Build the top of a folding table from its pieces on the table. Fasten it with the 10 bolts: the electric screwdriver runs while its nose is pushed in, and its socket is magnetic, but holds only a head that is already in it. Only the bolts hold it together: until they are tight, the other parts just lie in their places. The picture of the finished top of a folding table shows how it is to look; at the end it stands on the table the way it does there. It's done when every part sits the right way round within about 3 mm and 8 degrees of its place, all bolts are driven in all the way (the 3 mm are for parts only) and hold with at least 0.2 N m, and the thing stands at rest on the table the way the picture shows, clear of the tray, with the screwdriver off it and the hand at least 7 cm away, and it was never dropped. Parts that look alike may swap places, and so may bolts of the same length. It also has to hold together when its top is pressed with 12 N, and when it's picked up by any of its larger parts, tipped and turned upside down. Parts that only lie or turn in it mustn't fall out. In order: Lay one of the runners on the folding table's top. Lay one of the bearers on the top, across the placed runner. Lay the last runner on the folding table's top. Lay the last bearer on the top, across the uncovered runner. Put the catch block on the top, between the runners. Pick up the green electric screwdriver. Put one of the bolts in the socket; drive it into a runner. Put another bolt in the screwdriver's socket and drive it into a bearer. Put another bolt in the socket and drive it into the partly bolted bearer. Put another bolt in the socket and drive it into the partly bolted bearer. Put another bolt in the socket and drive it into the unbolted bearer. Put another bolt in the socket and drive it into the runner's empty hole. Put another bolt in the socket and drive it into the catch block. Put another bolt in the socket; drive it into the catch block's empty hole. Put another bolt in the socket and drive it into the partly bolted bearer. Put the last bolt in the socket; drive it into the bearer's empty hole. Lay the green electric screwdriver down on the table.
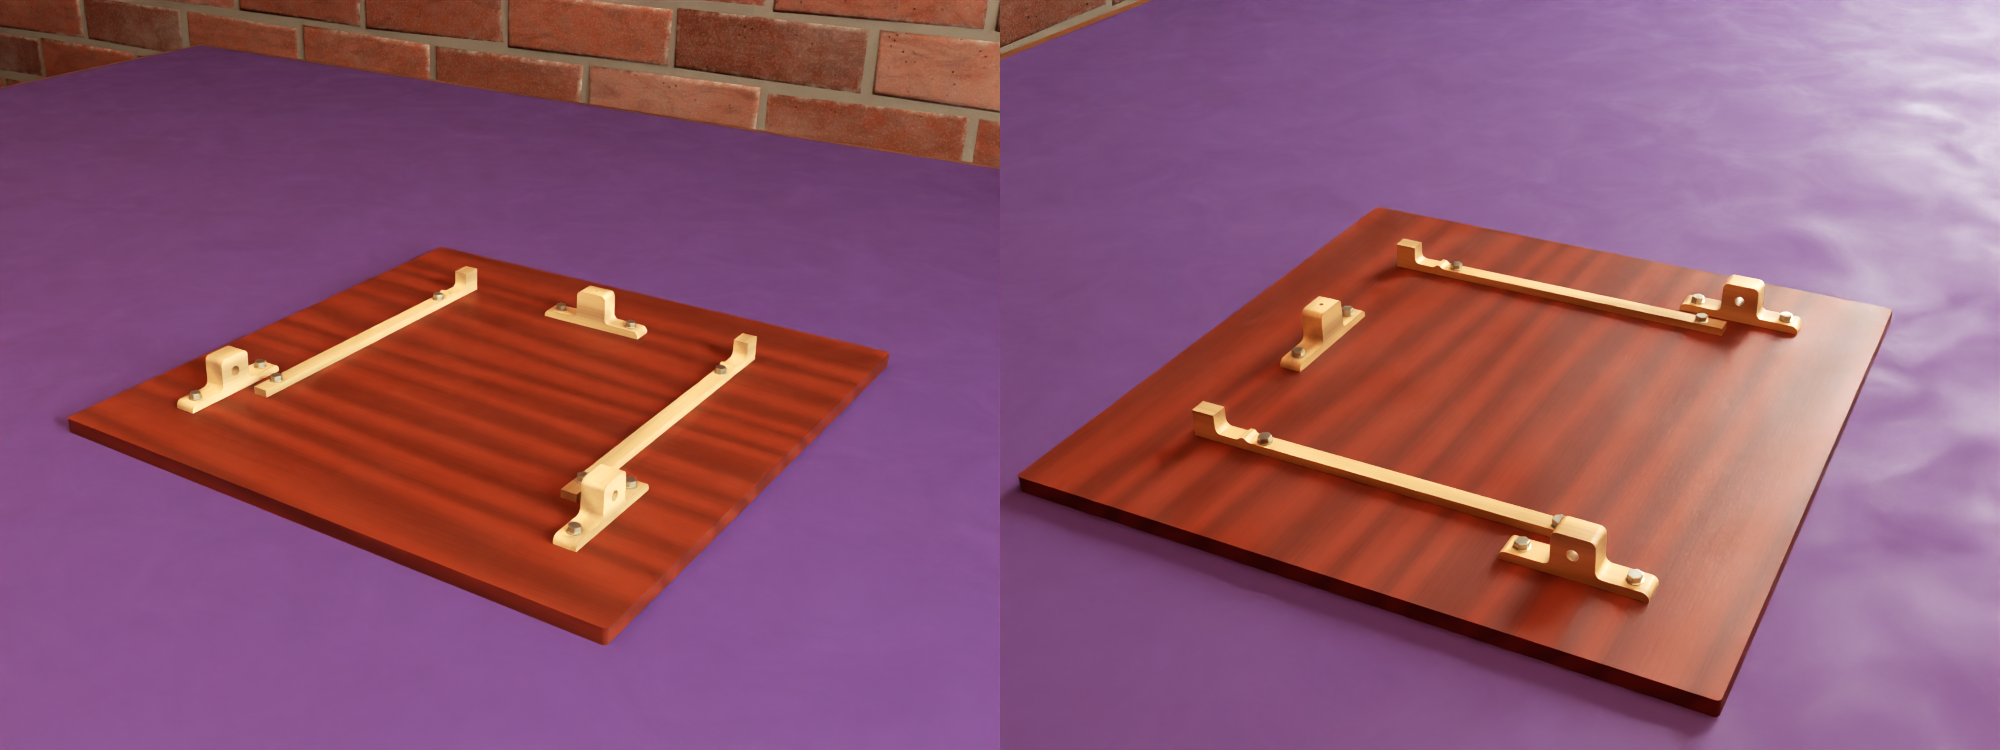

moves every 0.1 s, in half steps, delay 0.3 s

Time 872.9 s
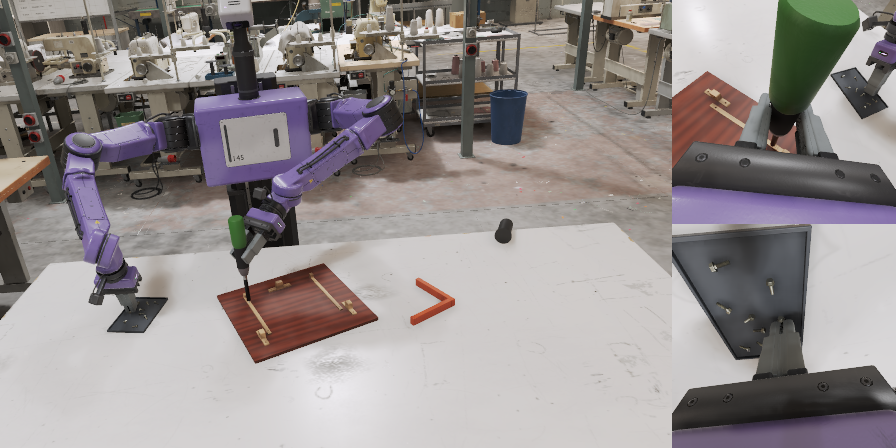C526 R353699560502596529400502500002e323611611 L428666553445548432422500563031e524606632

hold
R500488500
hold
hold
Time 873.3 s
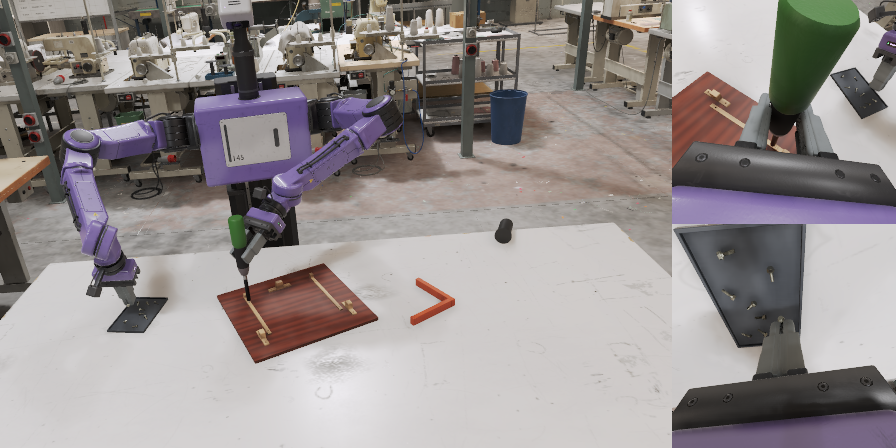C526 R353694560502596529400502500002e322609612 L428666553445548432422500563031e524606632

hold
hold
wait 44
R501494502 L501500502
R503478501 L501506502
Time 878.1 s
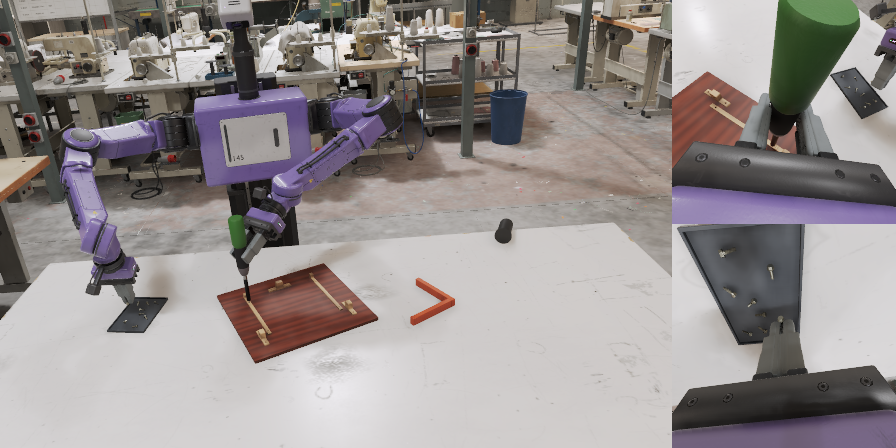C526 R353694560502596529400502500002e322609612 L428666553445548432422500563031e524606632

R513464502494498499500 L501512502
R534462502483492496500 L501514502
R557470505472484494500 L501514502
R577486506463480490500 L502514499
R589496506459476488500
